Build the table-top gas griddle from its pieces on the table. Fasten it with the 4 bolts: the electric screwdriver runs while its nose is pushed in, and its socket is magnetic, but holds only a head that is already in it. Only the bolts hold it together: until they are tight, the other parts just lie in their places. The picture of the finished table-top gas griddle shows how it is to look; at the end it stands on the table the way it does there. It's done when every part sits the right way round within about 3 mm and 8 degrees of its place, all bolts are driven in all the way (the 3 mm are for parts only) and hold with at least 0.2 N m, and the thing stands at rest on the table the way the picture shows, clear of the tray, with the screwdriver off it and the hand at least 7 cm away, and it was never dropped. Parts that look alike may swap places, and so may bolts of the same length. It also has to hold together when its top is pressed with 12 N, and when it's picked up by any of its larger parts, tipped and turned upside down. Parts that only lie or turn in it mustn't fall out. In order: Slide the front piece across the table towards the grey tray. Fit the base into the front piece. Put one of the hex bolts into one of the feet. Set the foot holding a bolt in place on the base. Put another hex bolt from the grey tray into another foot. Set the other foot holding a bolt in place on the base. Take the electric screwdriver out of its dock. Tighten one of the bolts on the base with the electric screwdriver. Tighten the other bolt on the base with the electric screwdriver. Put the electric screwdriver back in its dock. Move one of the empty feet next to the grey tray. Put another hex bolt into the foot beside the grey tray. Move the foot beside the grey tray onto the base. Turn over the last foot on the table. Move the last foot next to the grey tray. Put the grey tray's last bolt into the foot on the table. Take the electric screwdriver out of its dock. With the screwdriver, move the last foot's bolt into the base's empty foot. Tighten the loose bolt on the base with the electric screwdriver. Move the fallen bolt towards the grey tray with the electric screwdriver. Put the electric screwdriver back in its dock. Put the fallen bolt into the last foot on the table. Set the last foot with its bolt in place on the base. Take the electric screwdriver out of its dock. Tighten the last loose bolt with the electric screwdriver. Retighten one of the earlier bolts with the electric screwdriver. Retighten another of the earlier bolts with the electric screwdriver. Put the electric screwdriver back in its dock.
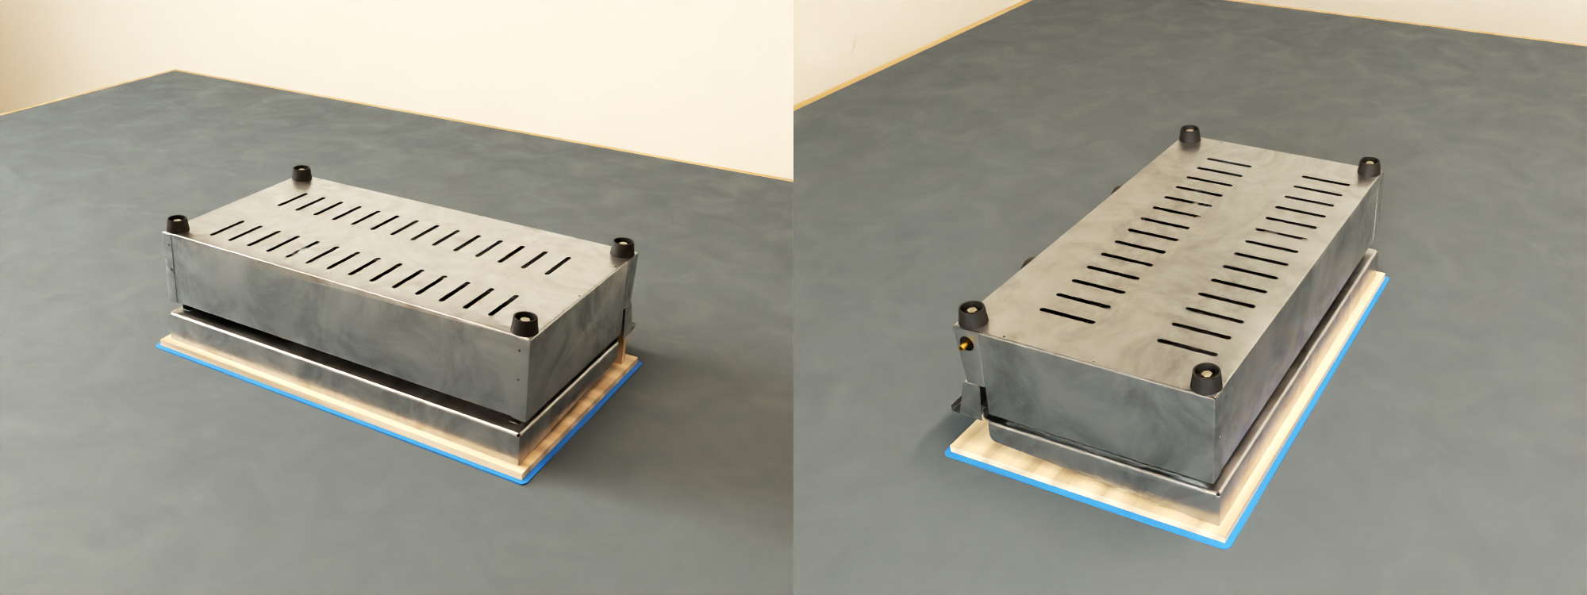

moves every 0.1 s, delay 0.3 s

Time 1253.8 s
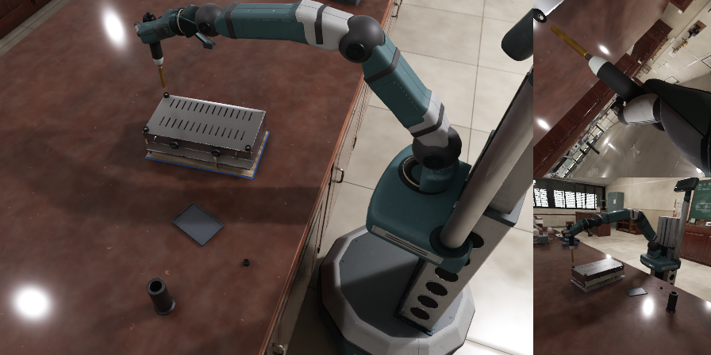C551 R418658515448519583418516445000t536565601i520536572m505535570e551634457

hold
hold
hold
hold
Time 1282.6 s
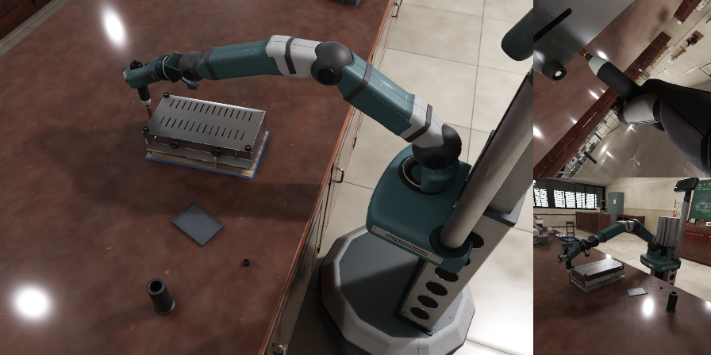C551 R403689508444520580421517440000t536565601i520536572m506535570e537650458

hold
hold
hold
hold
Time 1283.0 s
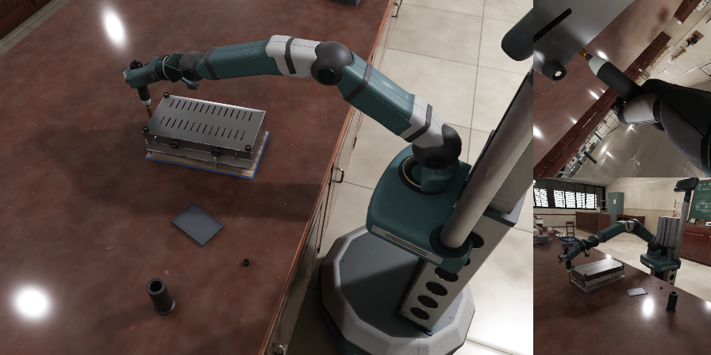C551 R403689508444520580421517440000t536565601i520536572m506535570e537650458

hold
hold
hold
hold
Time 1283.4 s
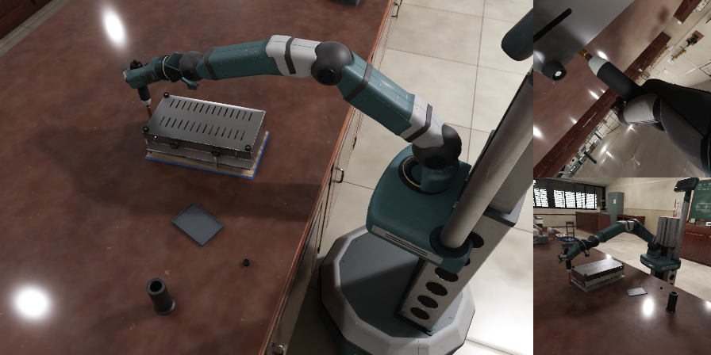C551 R403689508444520580421517440000t536565601i520536572m506535570e537650458

hold
Ri501508481
hold
hold
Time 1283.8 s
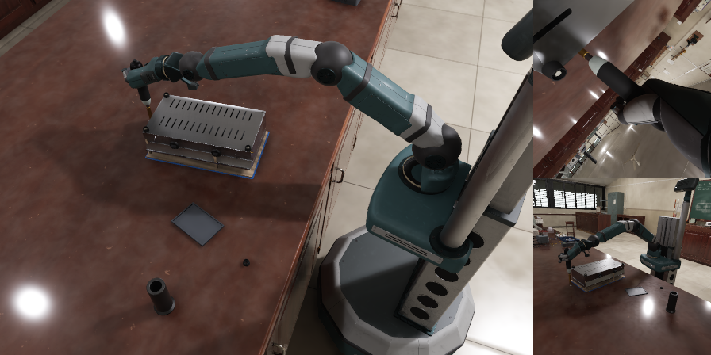C551 R403689508444520580421517440000t536565601i520536572m506535570e537650458

R499499498m500509483
R497499497
hold
Ri502508482
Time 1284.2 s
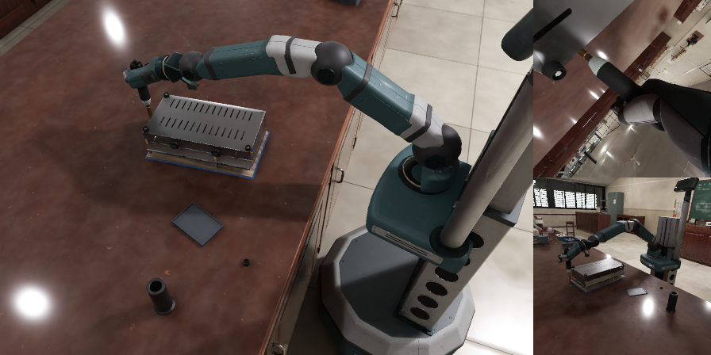C551 R403689507443520580422517440000t536565601i519536571m505535570e537650458

hold
hold
hold
hold
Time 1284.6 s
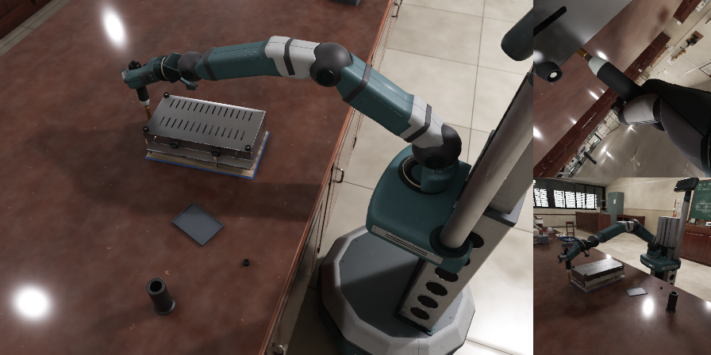C551 R402689507443520580422517440000t536565602i519536572m505535570e537651458

Ri503507481
hold
hold
hold
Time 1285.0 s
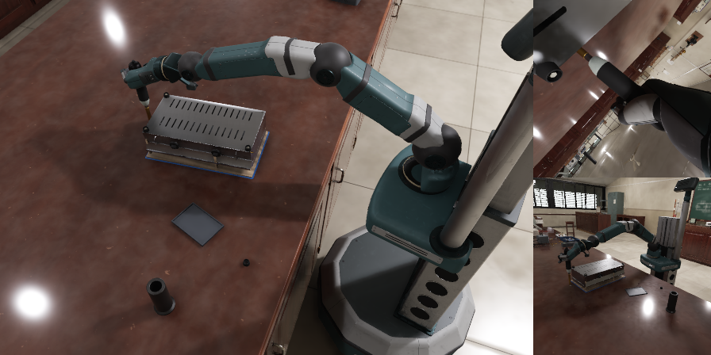C551 R402689507443520580422517440000t536565602i520536572m505535570e537651458

hold
hold
hold
hold
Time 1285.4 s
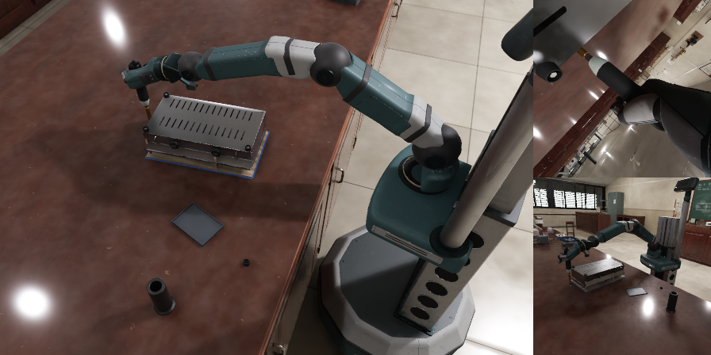C551 R402689507443520580422517440000t536565601i520536571m505535570e537651458

hold
Rm501510483
hold
hold
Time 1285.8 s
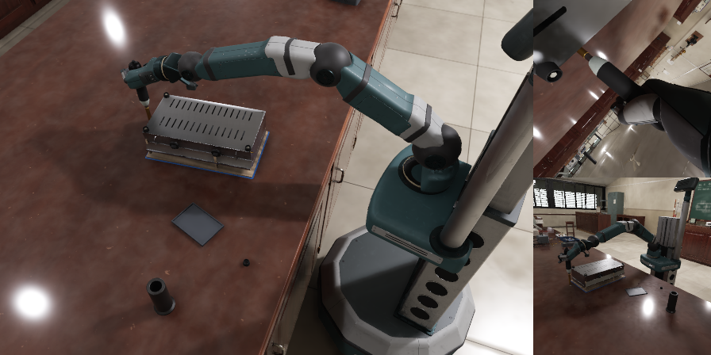C551 R402689507443520580422517440000t536565601i520536571m505535570e537651458

hold
hold
Ri502508482
hold
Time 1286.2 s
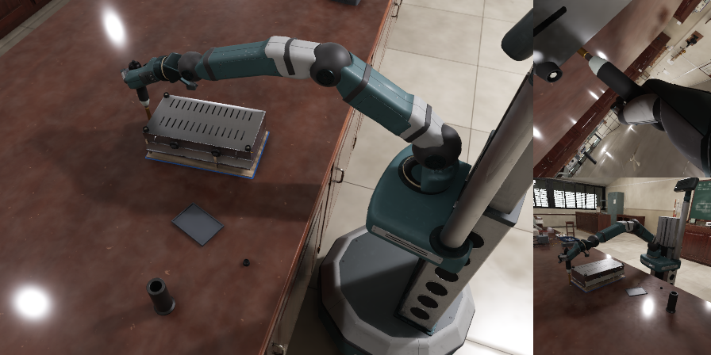C551 R402689507443520580422517440000t536565601i520536571m506535570e537651458

hold
hold
hold
hold
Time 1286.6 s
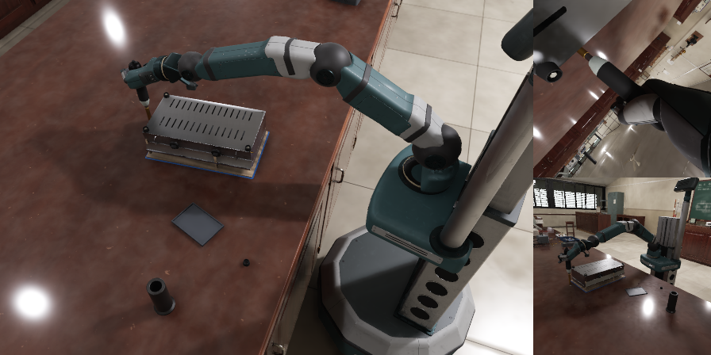C551 R402689507443520580422517440000t536565601i520536572m506535570e537651458

hold
hold
hold
hold
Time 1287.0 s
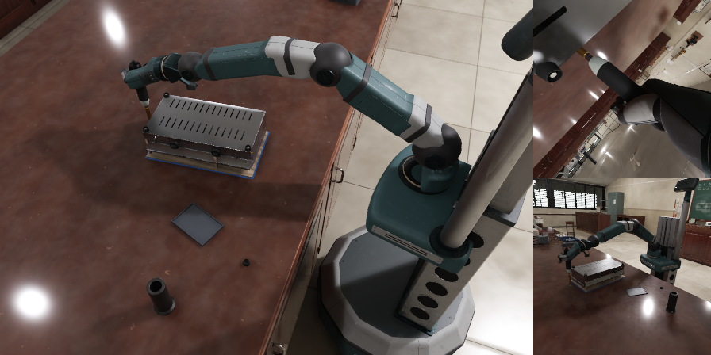C551 R402689507443520580422517440000t536565601i520536572m506535570e537651458

hold
hold
hold
hold
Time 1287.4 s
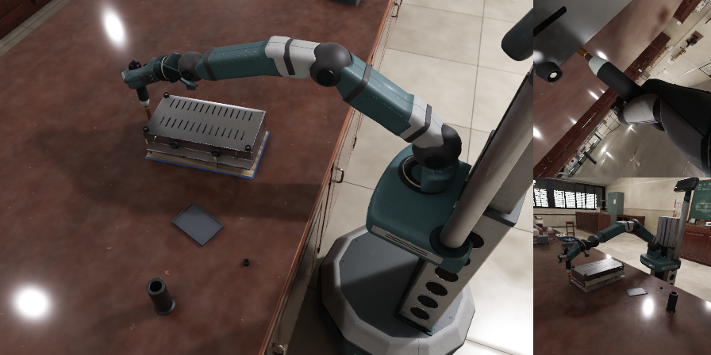C551 R402689507443520580422517440000t536565601i520536572m506535570e537651458

hold
hold
hold
hold
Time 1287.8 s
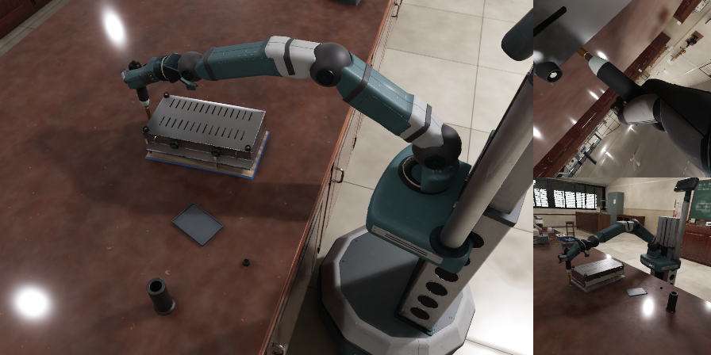C551 R402689507443520580422517440000t536565601i520536572m506535570e537651458

hold
hold
hold
hold
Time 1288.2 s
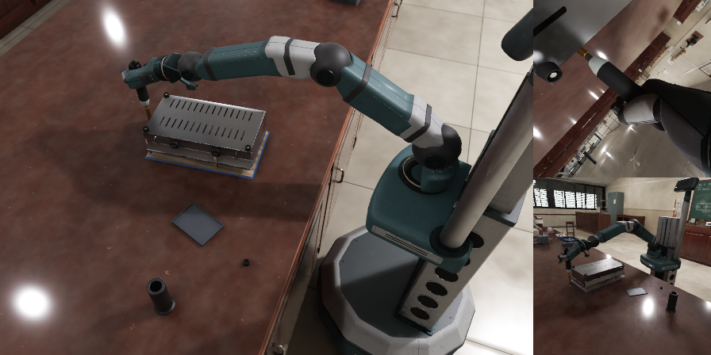C551 R402689507443520580422517440000t536565601i520536572m506535570e537651458

hold
hold
hold
R500500499
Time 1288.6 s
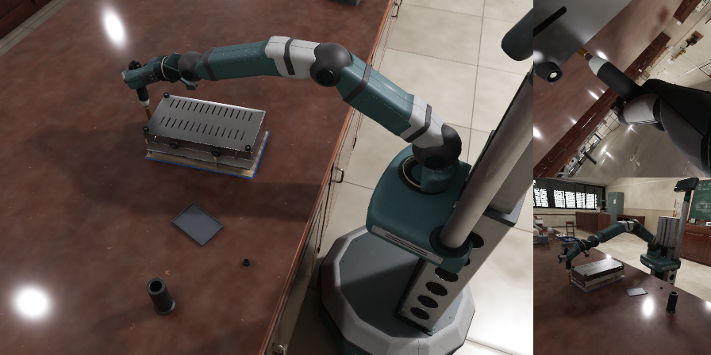C551 R402689507443520580422517440000t536565601i520536572m506535570e537651458

R500501499
R500501499
R501501499
R501501499
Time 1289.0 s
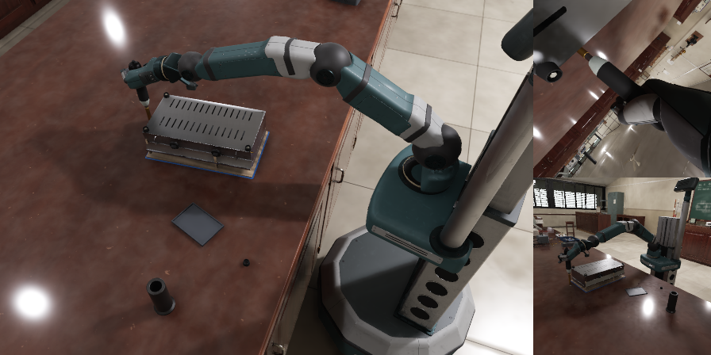C551 R402689507443520580422517440000t536565601i520536572m506535570e536651458

R500501499
hold
Rm500509482
hold
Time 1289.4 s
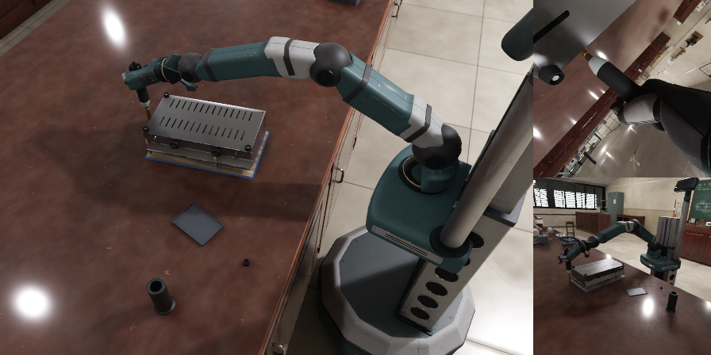C551 R402690507443520580422516440000t536565601i520536572m506535570e536651458

hold
hold
hold
Rm500510483
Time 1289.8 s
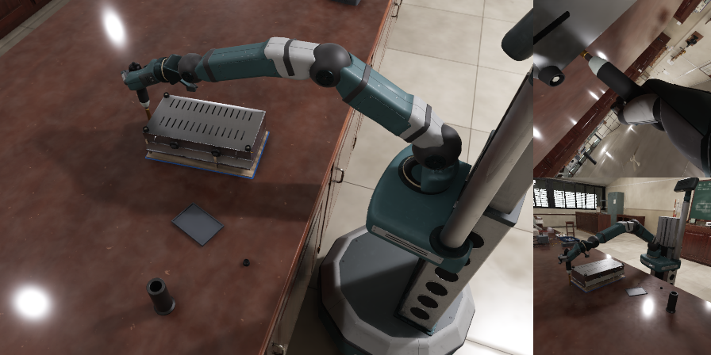C551 R402690507443520580422517440000t536565601i520536571m505535570e536651458

Ri501508482
hold
hold
hold
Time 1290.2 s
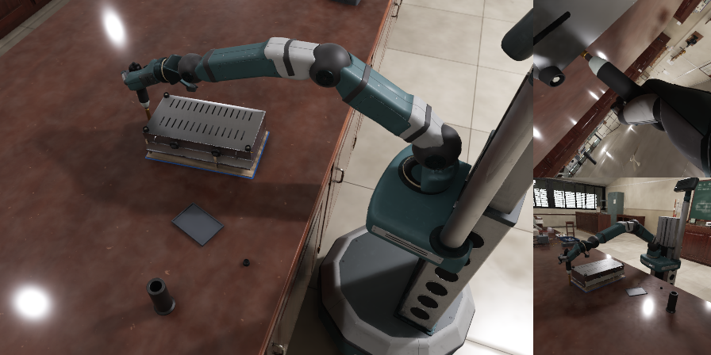C551 R402690507443520580422517440000t536565601i520536572m505535570e536651458

Ri502508482m501510483
hold
hold
hold
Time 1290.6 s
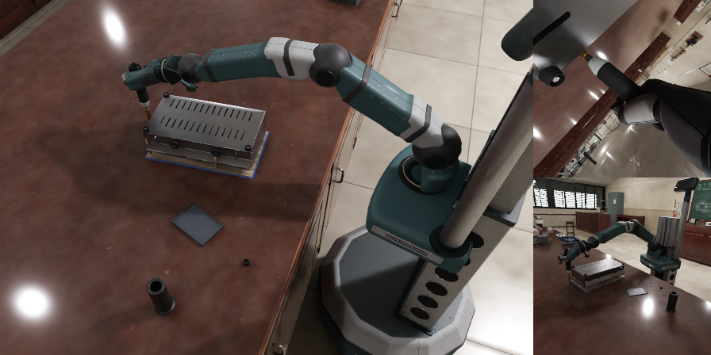C551 R402690507443520580422517440000t536565602i519536572m505535570e536651458

hold
hold
Ri503508482
hold
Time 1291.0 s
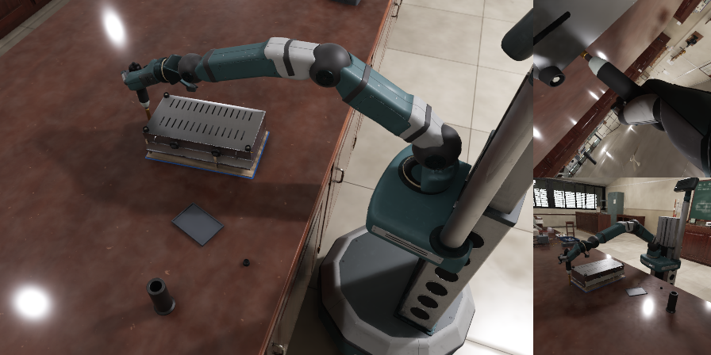C551 R402690507443520580422517440000t536565602i519536572m505535570e536651458

hold
hold
hold
hold
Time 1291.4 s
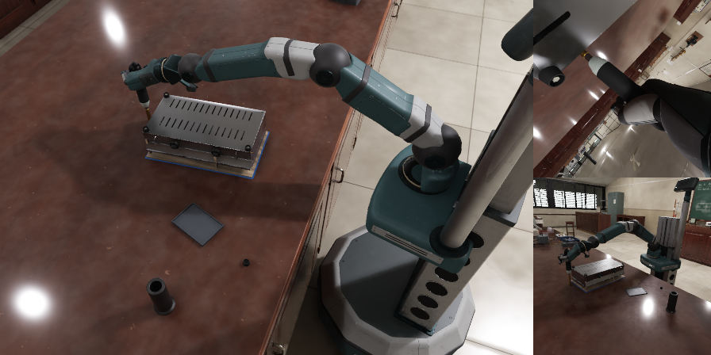C551 R402690507443520580422517440000t536565601i520536572m505535570e536651458

R500499496
R498499493499499499500
R497499491
R497500490500499500500
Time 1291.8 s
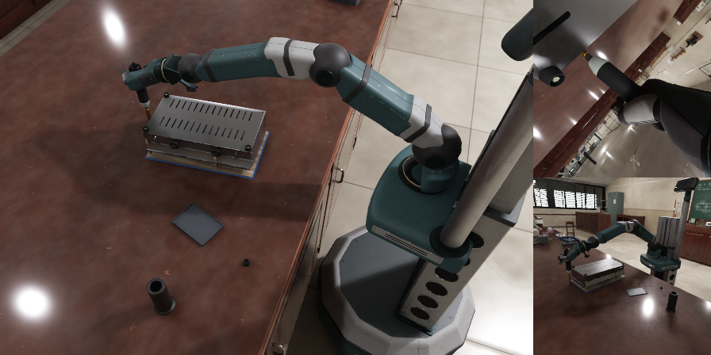C551 R402690507443520580422517440000t536565601i520536572m505535570e536651458

R497499490500498500500
R497498490
R497499491m501510484
R498499491499499500500
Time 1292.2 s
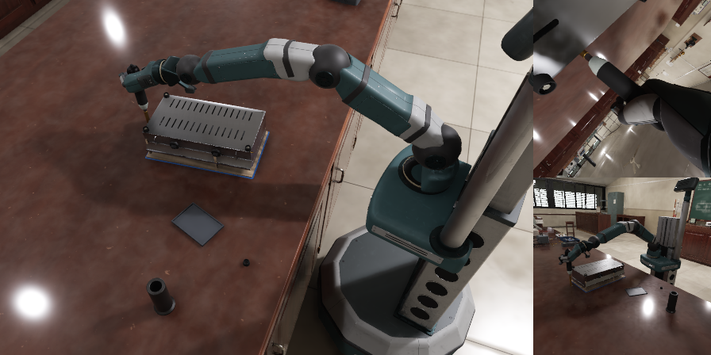C551 R401690503442520579423517439000t536565601i520536572m505535570e536651457

R498499493
hold
hold
hold
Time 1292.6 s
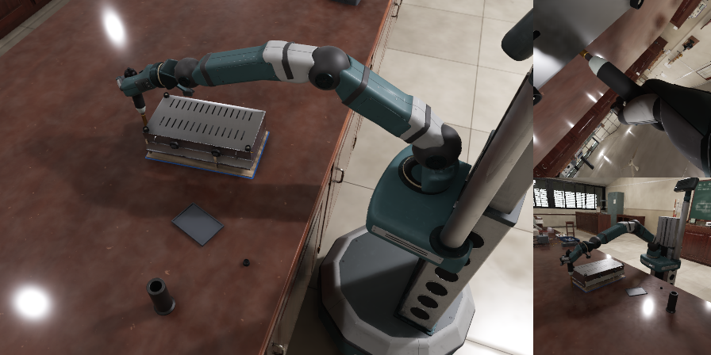C551 R400690499440521578424517437000t536565601i520536572m506535570e535652456

hold
Ri502508482
hold
hold
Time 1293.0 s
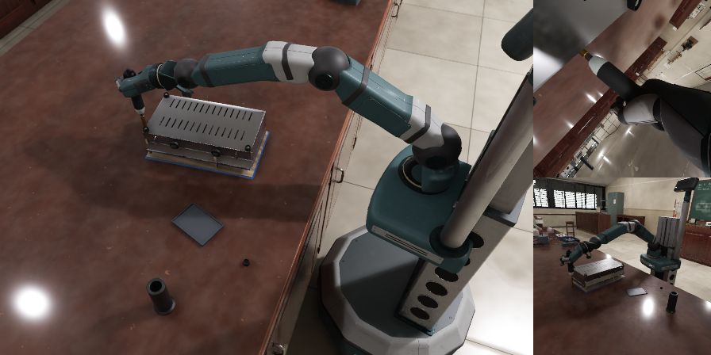C551 R399690499440521578424517437000t536565601i520536572m506535570e535652456

hold
hold
hold
hold
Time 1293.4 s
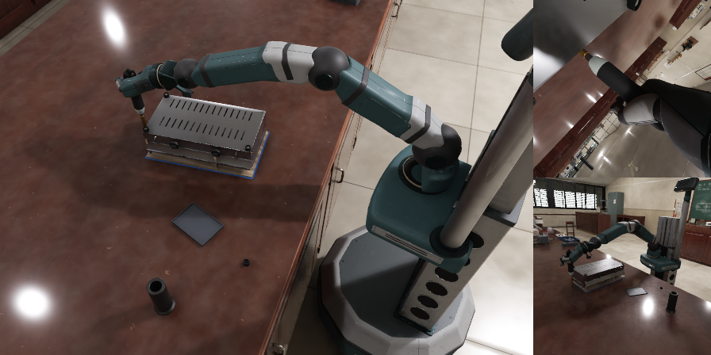C551 R399690499440521578424517437000t536565601i520536572m506535570e535652456

hold
Rm500510484
hold
hold
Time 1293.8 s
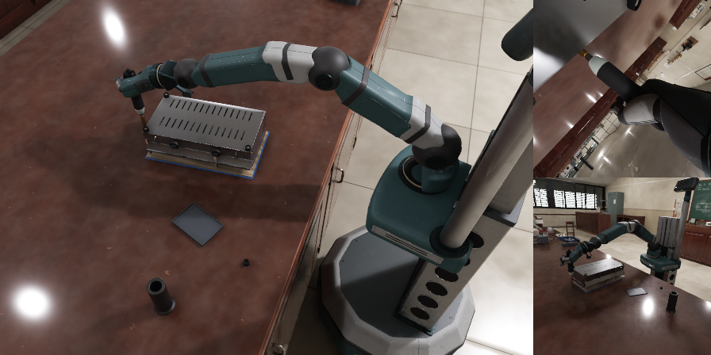C551 R399690499440521578424517437000t536565601i520536572m506535570e535652456

hold
hold
hold
hold
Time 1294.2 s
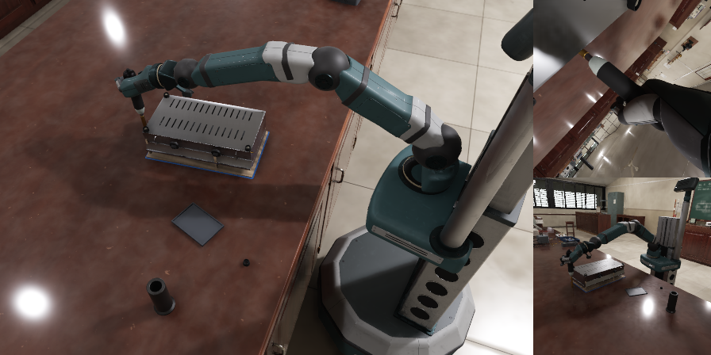C551 R399690499440521578424517437000t536565601i520536572m505535570e535652456

hold
hold
hold
hold
